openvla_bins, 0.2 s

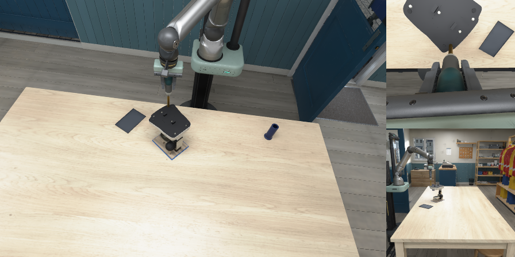R -106 -184 948, -10 57 82, -100 -6 -8, 34. Base. Camera 1788, 9 -57 -82

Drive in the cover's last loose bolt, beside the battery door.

128 128 128 128 128 128 56 128 128 128
